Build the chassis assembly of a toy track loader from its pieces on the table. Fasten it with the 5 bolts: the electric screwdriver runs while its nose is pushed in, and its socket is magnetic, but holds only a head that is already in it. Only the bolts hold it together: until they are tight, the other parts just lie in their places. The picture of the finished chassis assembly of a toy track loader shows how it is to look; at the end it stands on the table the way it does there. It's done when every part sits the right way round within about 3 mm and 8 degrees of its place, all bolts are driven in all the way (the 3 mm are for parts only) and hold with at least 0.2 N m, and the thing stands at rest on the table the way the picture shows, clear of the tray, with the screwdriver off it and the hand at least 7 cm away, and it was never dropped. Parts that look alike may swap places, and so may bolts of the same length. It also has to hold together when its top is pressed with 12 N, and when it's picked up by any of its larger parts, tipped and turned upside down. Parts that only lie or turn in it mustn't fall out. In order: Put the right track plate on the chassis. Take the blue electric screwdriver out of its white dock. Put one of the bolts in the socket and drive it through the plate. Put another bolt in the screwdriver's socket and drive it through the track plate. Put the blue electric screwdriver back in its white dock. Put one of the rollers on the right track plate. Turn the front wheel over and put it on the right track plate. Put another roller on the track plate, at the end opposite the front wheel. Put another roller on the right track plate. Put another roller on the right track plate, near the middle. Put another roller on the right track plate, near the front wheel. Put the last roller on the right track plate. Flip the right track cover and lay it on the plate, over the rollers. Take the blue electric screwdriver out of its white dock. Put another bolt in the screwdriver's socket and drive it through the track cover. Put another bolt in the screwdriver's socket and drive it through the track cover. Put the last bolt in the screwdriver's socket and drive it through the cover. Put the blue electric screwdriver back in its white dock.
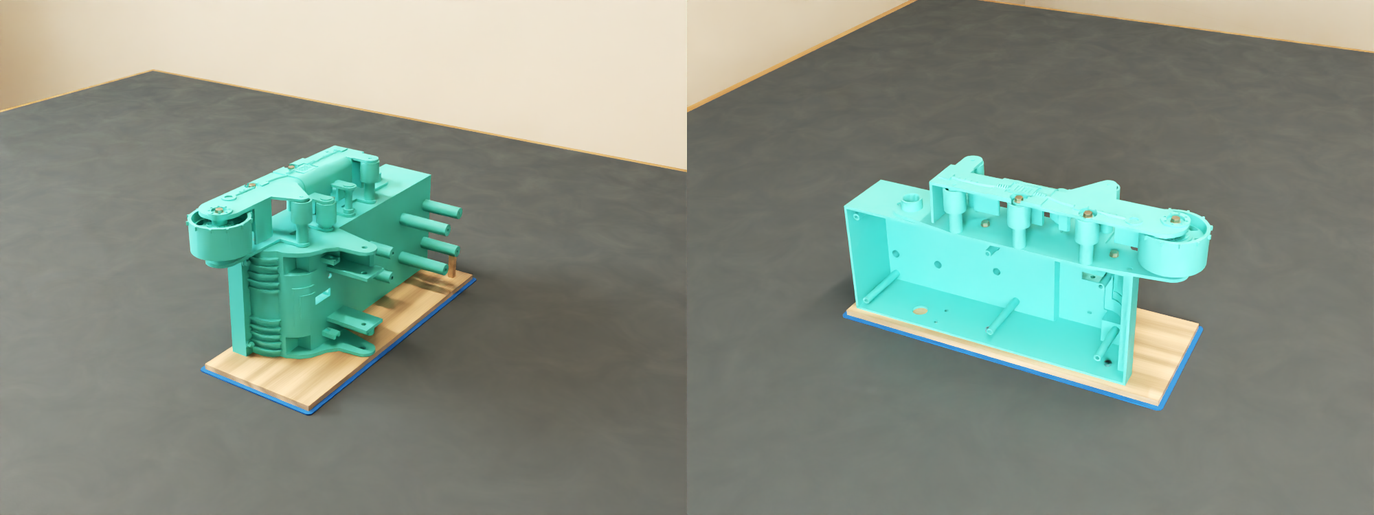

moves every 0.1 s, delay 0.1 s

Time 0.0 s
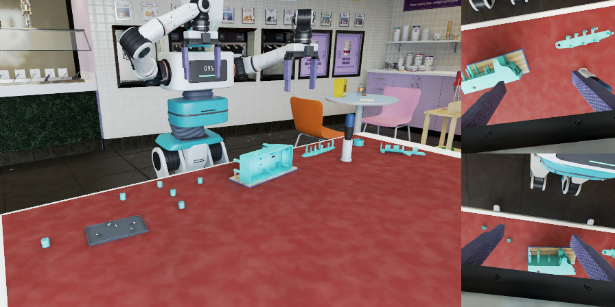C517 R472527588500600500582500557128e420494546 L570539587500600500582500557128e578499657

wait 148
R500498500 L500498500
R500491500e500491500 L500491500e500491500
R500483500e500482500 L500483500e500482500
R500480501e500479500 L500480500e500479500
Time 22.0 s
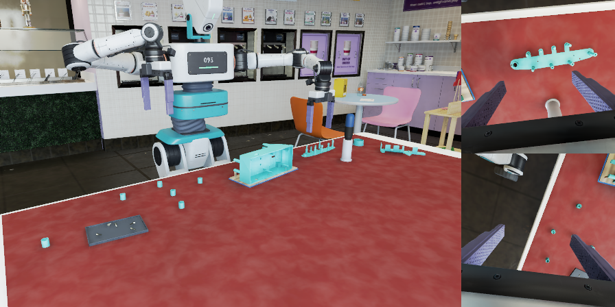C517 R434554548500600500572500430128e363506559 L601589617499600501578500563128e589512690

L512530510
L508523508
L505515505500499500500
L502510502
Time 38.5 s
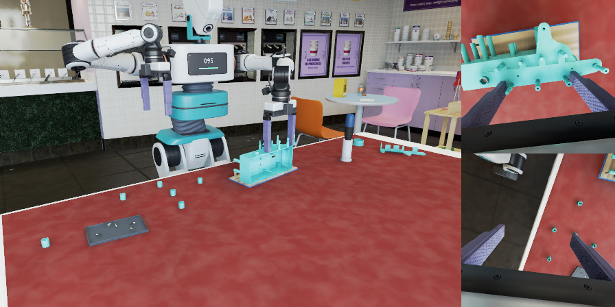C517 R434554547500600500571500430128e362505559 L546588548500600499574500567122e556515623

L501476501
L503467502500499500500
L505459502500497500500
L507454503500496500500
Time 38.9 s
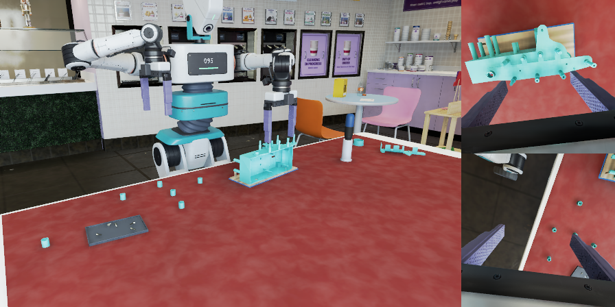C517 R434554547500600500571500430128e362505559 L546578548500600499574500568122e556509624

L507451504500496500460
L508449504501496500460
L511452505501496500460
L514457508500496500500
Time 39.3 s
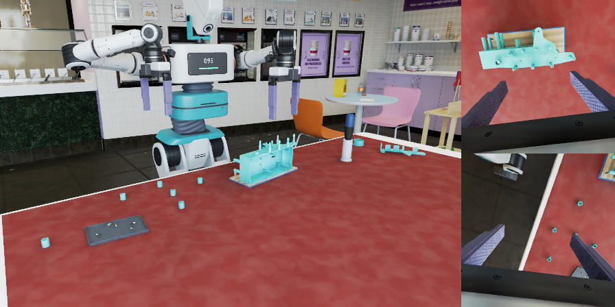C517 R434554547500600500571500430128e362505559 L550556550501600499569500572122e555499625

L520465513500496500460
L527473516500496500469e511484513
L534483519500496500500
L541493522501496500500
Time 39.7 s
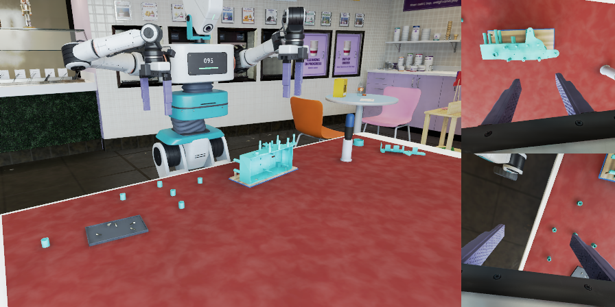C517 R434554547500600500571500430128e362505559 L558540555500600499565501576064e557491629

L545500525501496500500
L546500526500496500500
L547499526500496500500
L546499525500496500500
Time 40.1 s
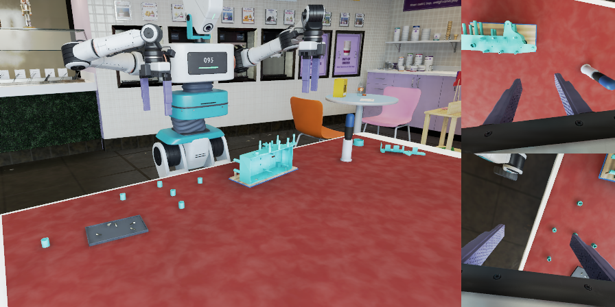C517 R434554547500600500571500430128e362505559 L577538566500600499560500580064e567490639

L546499525501495500500
L547499525501495500500
L547501525500496500500
L546503526500496499500
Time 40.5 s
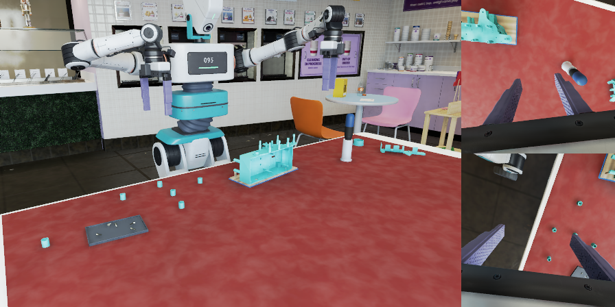C517 R434554547500600500571500430128e362505559 L598537578500600500554501584064e573491646

L543508524500496499500
L538515520500496500500
L532524517501496499500
L526531514501496499500
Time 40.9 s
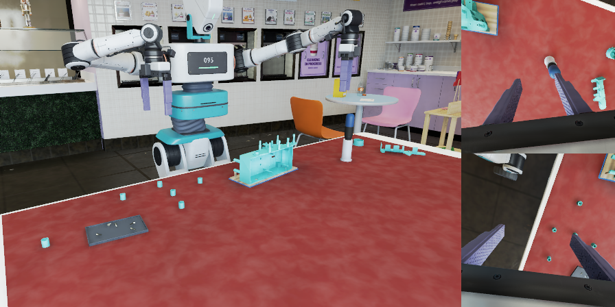C517 R434554547500600500571500430128e362505559 L617541589499600499549501587064e575494649

L520533511500496500500
L514532507500497500500
L509526504500498499500
L505518503500498499500
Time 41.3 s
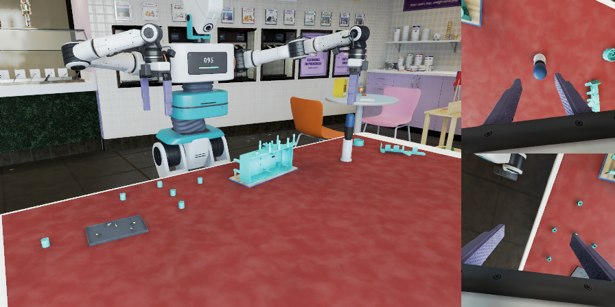C517 R434554547500600500571500430128e362505559 L626555594499600500544500590064e578501651

L502509502
hold
L500500500
hold
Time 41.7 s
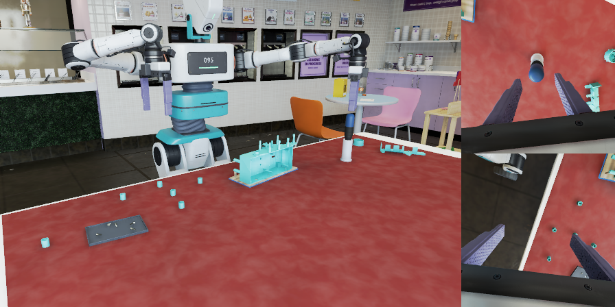C517 R434554547500600500571500430128e362505559 L627560595500600500543500590064e580503653

L500500500
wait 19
L499503500
L499507500
L498515500
L498524500
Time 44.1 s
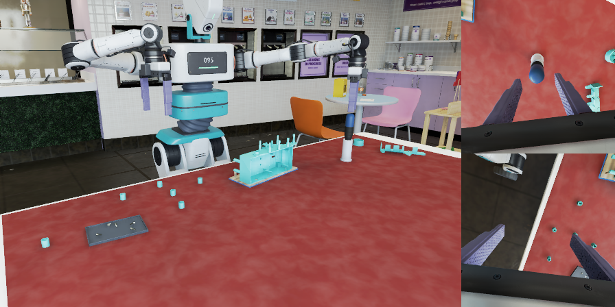C517 R434554547500600500571500430128e362505559 L627562595500600500543500591064e580504653

L498531500
L499534500
L499533500
L500531500
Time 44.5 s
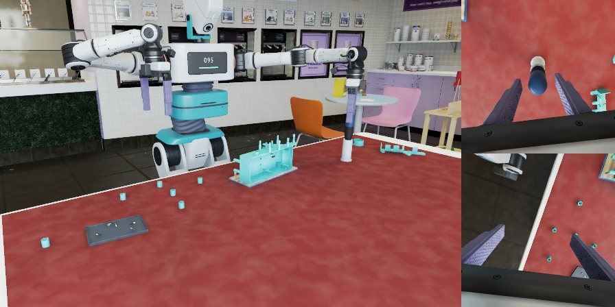C517 R434554547500600500571500430128e362505559 L626574595500600500543500590064e582509656

L500526500
L499519499
L499512499
L500507500
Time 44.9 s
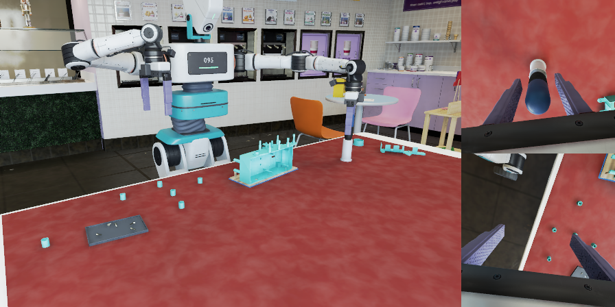C517 R434554547500600500571500430128e362505559 L626586594500600500542500591064e582515656

L500504500
hold
hold
L500499500500500500460
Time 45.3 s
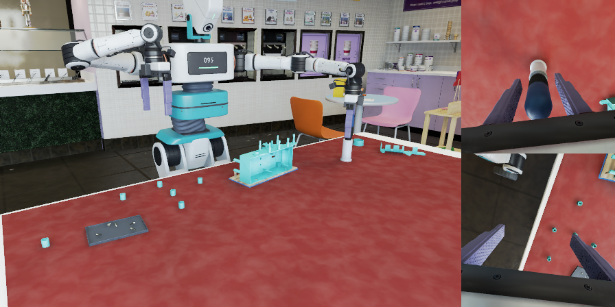C517 R434554547500600500571500430128e362505559 L626588594500600500543500591064e582516656

L500499500500500500460
L501500500500500500460
hold
L500500500500500500460
L499500500500500500490
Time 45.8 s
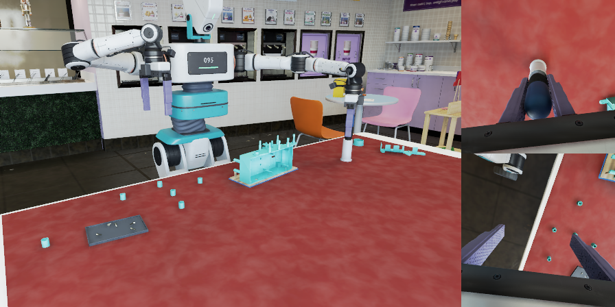C517 R434554547500600500571500430128e362505559 L626588594500600500543500591035e582516656

L499500500500500500490
L500500500500500500490
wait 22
L500499500
L500496500
L500491500
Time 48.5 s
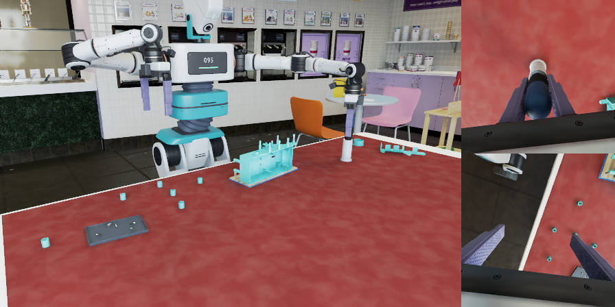C517 R434554547500600500571500430128e362505559 L626588594500600500543500591035e582516656

L500483500
L500476500
L500470500
L499465500
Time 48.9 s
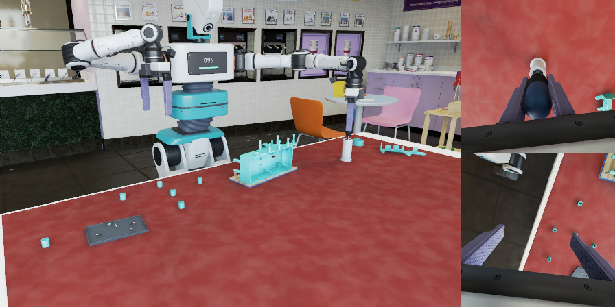C517 R434554547499600500571500430128e362505559 L626580594500600500542500591035e582513656

L499462500
L499460500
L498459500
L497457501
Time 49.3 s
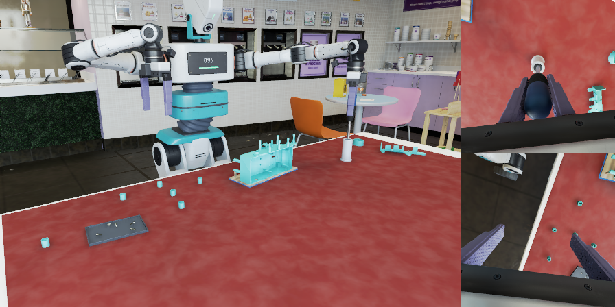C517 R434554547499600500571500430128e362505559 L626563595500600500542500591035e581506655

L495456503
L492460506500499500500
L488471509e503483515
R500500500 L486485511
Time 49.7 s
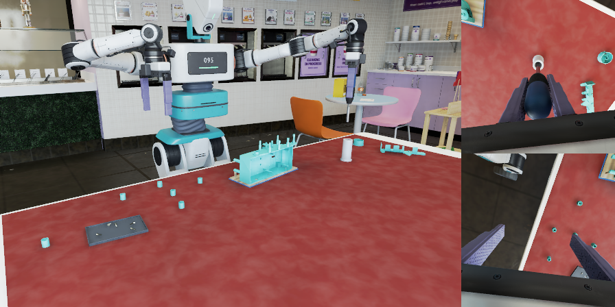C517 R434554547499600500571500430128e362505559 L623546596500600500542500591035e580497655

L486501511500499501500
L487514509
L490522507
L493523505
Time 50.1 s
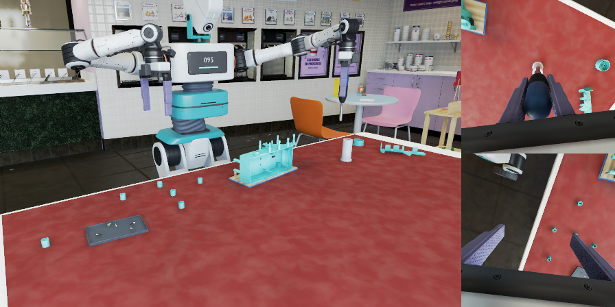C517 R434554547500600500571500430128e362505559 L618547600500600500541500591035e583496665

L497518503
L499511501500499500500
L500504500
hold
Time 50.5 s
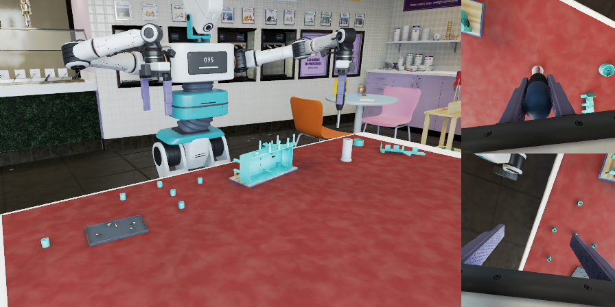C517 R434554547500600500571500430128e362505559 L616555601500600500540500592035e585500669

hold
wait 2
R498500500500501499500 L499499498500501500500 B500500494
R493500501500502499500 L496499491500502500500 B500500482
R485500503500504500500 L490498480500504500500 B500500467
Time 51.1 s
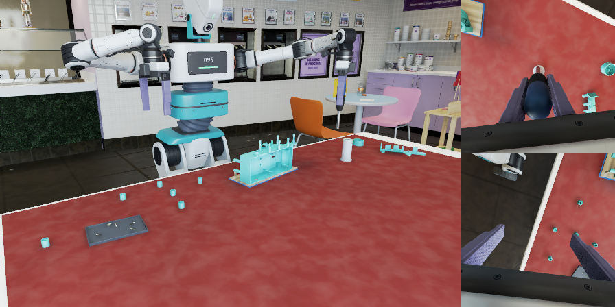C517 R432554548500600500569500428128e361505560 L615556599500600500542500591035e585500668

R479501505500505500500 L486498471500505499500 B500500453
R477501506500505500500 L483498469500505499500 B500500443
R479500507500505500500 L483498473500505499500 B500500435
R484500508500504500500 L486499480500504500500 B500500431
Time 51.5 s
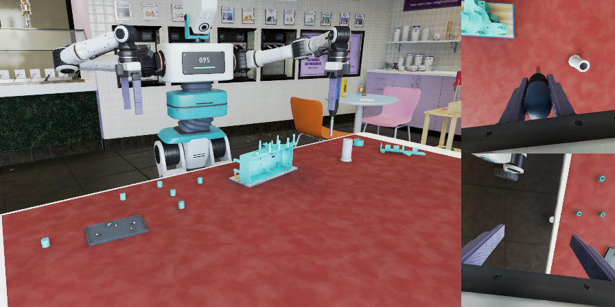C517 R406554555500600499551499414128e343509580 L596555564500600500561500579035e580500641

R490500506500503500500 L490499487500503500500 B500500430
R495499503 L494499494 B500500432
R500499501 L500499500 B500500438
R504500497501499501500 L507499506499499500500 B500500447
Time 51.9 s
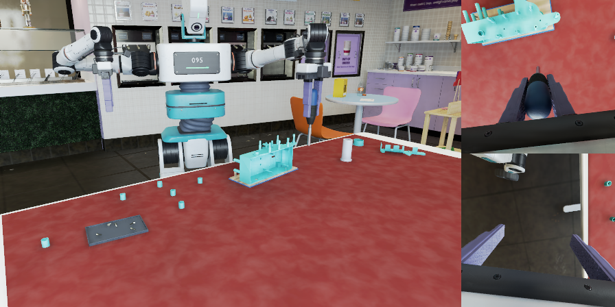C517 R381554571500600499528499404128e326512611 L567555532500600501579500561035e567500609

R509500493501497501500 L514499511499497500500 B500500458
R513500489500496500500 L520499515500496500500 B500500471
R516500486500495500500 L526499519500495501500 B500500486
R518500484500494500500 L528499522500494501500 B506500498
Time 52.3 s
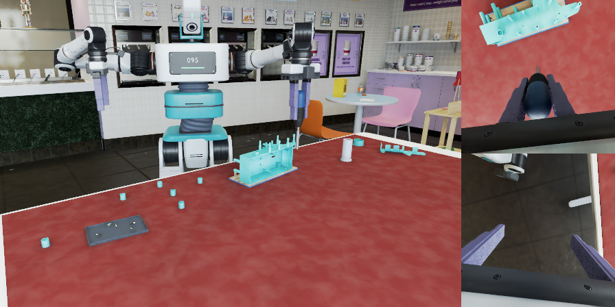C517 R375554576500600500522500402128e321509624 L558555524501600500583499555035e564500598

R517499486500495500500 L525499520500495500500 B520500502
R511500490500497500500 L516500512501496500500 B536500501
R504502493500498500500 L506501503 B546500500
L501500500 B548500500
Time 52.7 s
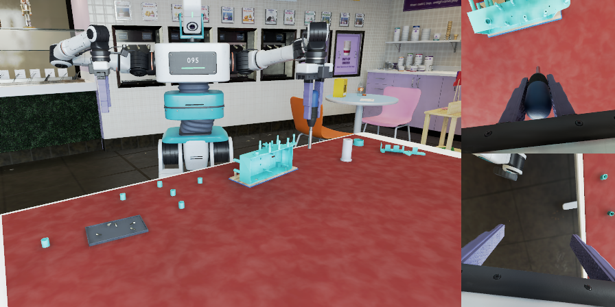C517 R383554560500600500528500404128e325505607 L569555522500600500579500562035e574501598

R501500500 B541500500
L500498501499500500500 B528500500
B512500501
R501499501 L502496504 B501500507
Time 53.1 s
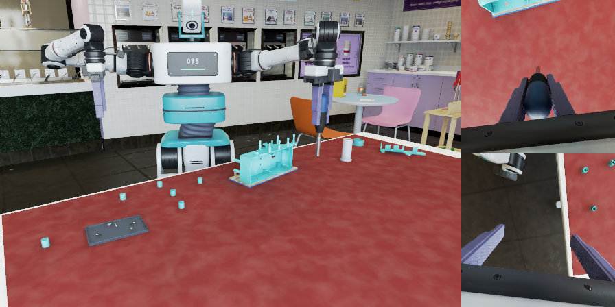C517 R385554544500600500529500404128e327505589 L571556506500600501579500561035e576501580

R504499498499498500500 L507497509499498500500 B497500517
R510499493500496500500 L515499513500497500500 B498500529
R515500489500496500500 L520500517500496501500 B500500541
R517500489500496500500 L520499521500495501500 B501500551
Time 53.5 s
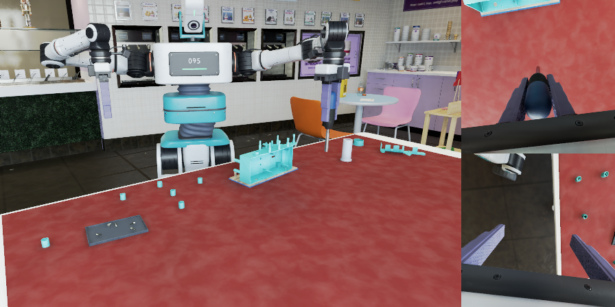C517 R394554538500600500539500408128e331504580 L583555518500600500573500569035e581501590

R517500491500495500500 L518499522500495500500 B501500560
R515500493500495500500 L515499520501496500500 B500500566
R513500494499497500500 L512499518501497500500 B500500571
R510499497499498500500 L508498515500497500500 B500500574
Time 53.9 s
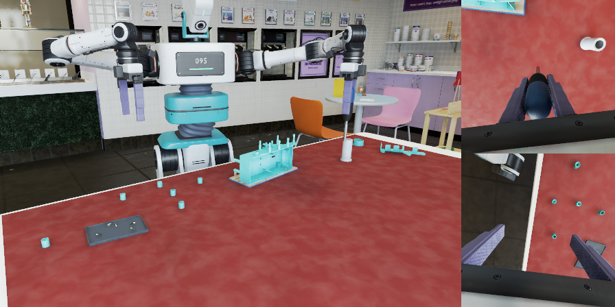C517 R422554525500600500561500421128e349501552 L609556554500600500552500585035e592502622

R507499499500498500500 L505498511 B500500575
R504500499 L502498506500499500500 B500500573
R500500500 L500498500 B500500570
R496500500 L498499494501501500500 B500500565
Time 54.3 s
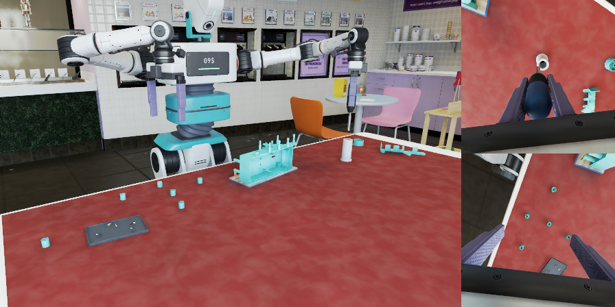C517 R451554519499600500579501438128e375500527 L625555596500600500529500596035e592503658

R492500500500502499500 L497499489501502500500 B500500557
R489500500500503499500 L496499485500503500500e500495488 B500500548
R485500500500503500500 L495498479500503500500 B500500538
R483500499500504500500 L496498476500504499500 B500500527
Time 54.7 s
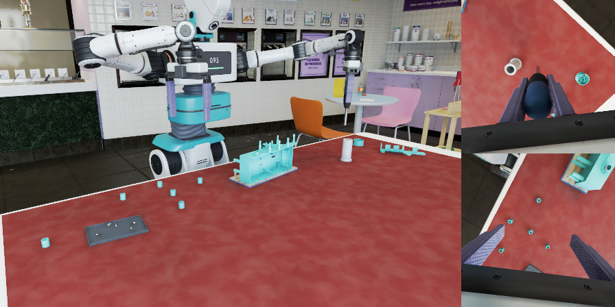C517 R467554520500600500586500450128e393501515 L629555619500600500516500599035e586502678

R481501498500505500500 L496499472500505499500 B500500515
R479500498500505500500 L496499470500505500500
R481500499500504500500 L495499472500504500500
R486500500500503500500 L497499480500503499500
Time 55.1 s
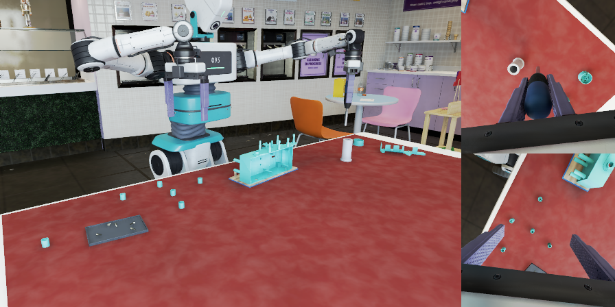C517 R463554519500600500585500447128e391504515 L628555613500600500519500598035e584501674

R493500500500502500500 L499499490500502499500
R497500500 L500499497
R499500500
hold
hold
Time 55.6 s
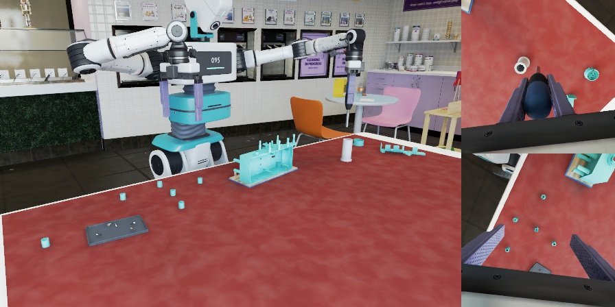C517 R460554519500600500584500445128e387506517 L628556609500600500521500598035e584500669

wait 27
R500500500500500500460
R498502497500500500460
R495504493500500500460
R492508486500499500500
R488512478500499500460
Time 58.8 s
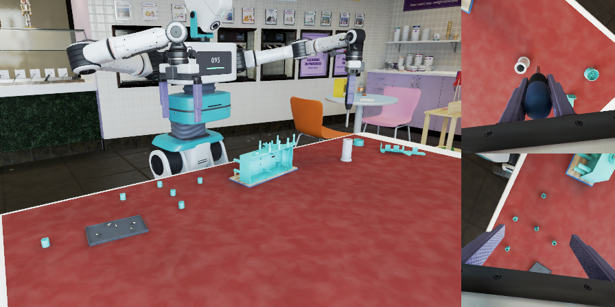C517 R460555518500600500584500445116e387506517 L628556609500600500521500598035e584500669

R484516470500499500460
R481519464500498500460
R478521460499498500460
R477521457499498500460
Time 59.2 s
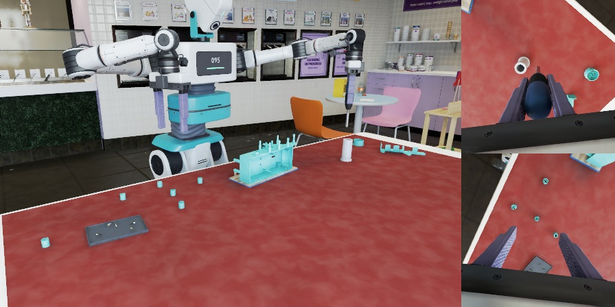C517 R453562505500600501585500447071e381510520 L628555609500600500521500598035e584500669

R477521456499498500460
R479522457499498500500
R478523458499497500500
R477523458
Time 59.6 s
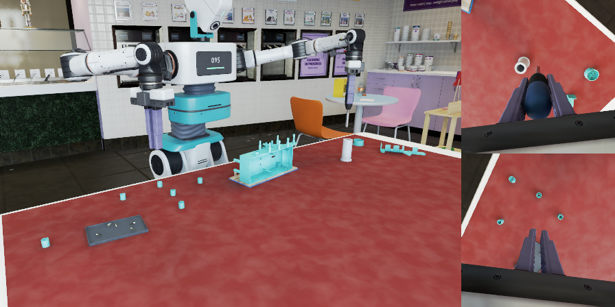C517 R444572486500600501586500450010e378513522 L628555609501600500521500598035e584500669

R477522457499498500500
R479521457499498500500
R480521456499498500500
R479522455498497500500e518497488
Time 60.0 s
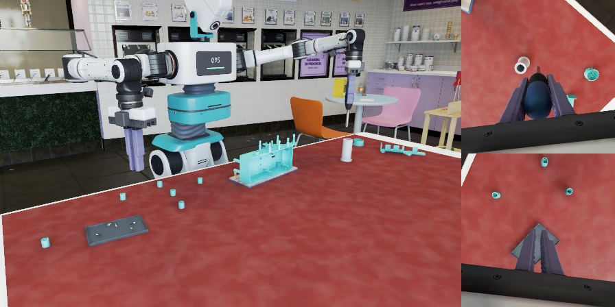C517 R434582467500600501588500453010e381513520 L628555609501600500521500598035e584500669

R478522455
R478520457499498500500
R482518462499498500500
R487515468
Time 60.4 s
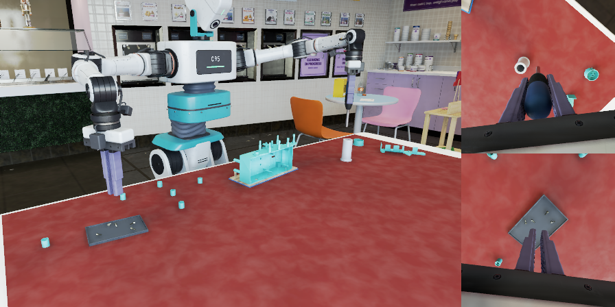C517 R424591448500600501590500456010e391513514 L628556609501600500521500598035e585500670

R492511477498499501500
R496507485
R498503491499499500500
hold
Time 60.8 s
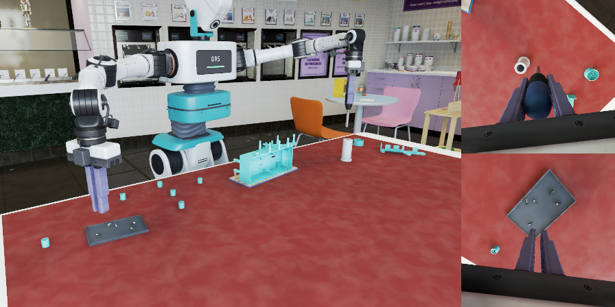C517 R419596437499600500590501457010e403517510 L628556609501600500521500598035e585500670

hold
hold
hold
hold
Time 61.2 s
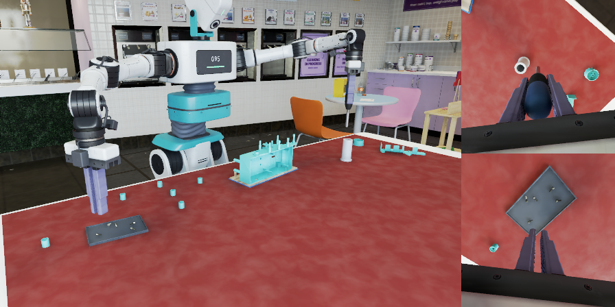C517 R419596436500600500591500458010e404517509 L628555609500600500521500598035e585500670

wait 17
R501502502500503500500
R503504505500506500500
R506508510500510500500
R509511514500515500500
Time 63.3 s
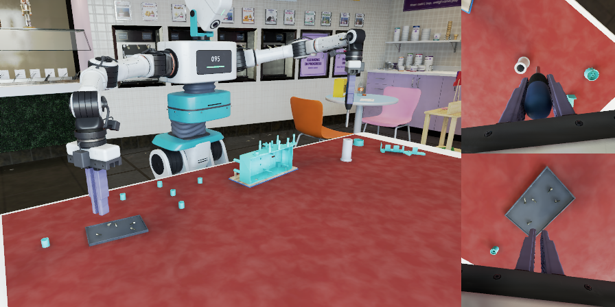C517 R420597437500600500589500454010e402517510 L628556609500600500521500598035e585500670

R511515519500520500500
R513518523500523499500
R513516522500522499500
R511513519501519500500
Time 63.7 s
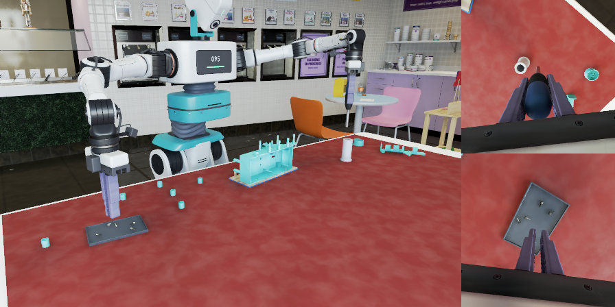C517 R425604445500600499572500431010e395517513 L628556609500600500521500598035e585500670

R508509514501514500500
R506506509500509499500
R503503504500505499500
hold
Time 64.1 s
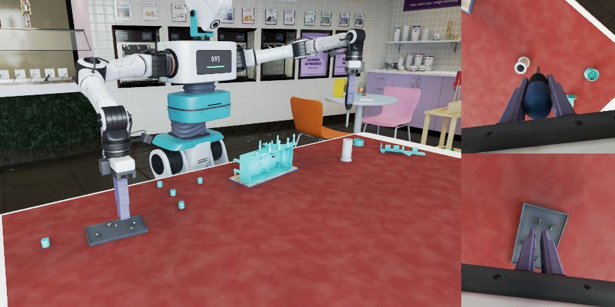C517 R428608452500600499555500416010e392517514 L628556609500600500521500598035e585500670

hold
hold
R500500501
hold
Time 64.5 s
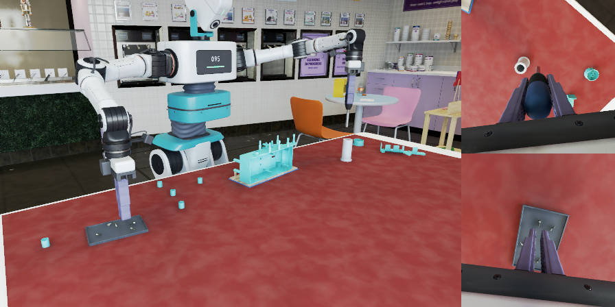C517 R429608452500600500554500416010e392518514 L628555609500600500521500598035e585500670

hold
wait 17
R500501500
R501504501
R502508501
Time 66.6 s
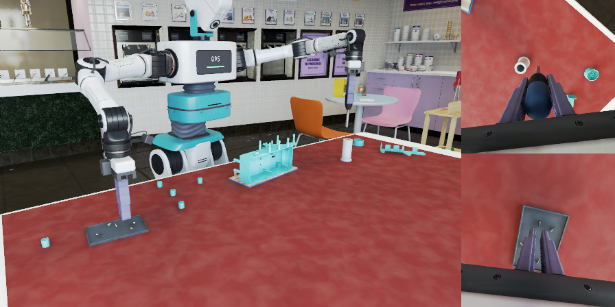C517 R429609452500600500554500416010e392518514 L628555609500600500521500598035e585500670

R503512502
R502511502
R501508501
R501505500
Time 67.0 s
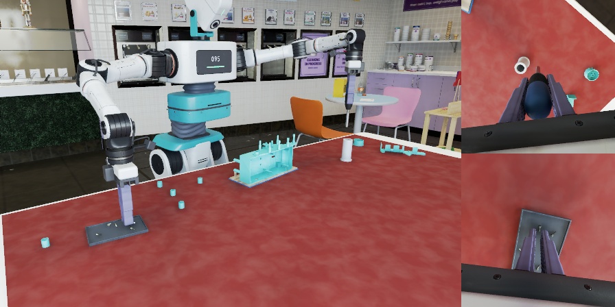C517 R430613453500600500554500416010e393519514 L628556609500600500521500598035e585500670

hold
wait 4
R500501500
R500502500
R500503500
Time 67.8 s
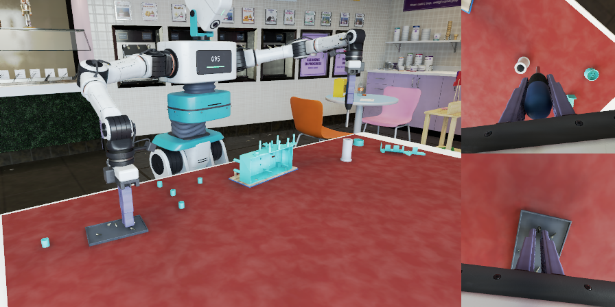C517 R430614453500600500554500416010e394519513 L628555609500600500521500598035e585500670

R500503500
R500503500
R500503500
R500500500
hold
